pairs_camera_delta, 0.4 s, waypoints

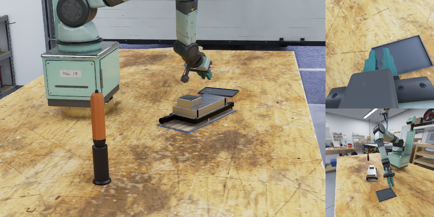R 180 -136 2091, 42 40 82, 85 14 -50, 16. Camera 570, -2 -95 -30

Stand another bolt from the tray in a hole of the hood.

position x=+1 y=-6 z=-2 rotation rx=-0.4 ry=+1.0 rz=+3.3 grip=-4
